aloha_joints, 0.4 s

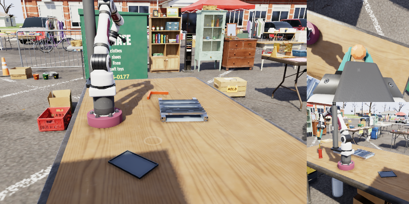R joints -76 26 84 -8 99 -153, 4 397 258, -41 -10 -91, -23 97 0, 34. Camera 49 -1078 455, 17 93 -32, 98 -18 0
[-1.333, 0.457, 1.464, -0.143, 1.725, -2.665, 0.42]

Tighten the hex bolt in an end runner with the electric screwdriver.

[-1.250, 0.358, 1.447, -0.215, 1.877, -2.701, 0.01]
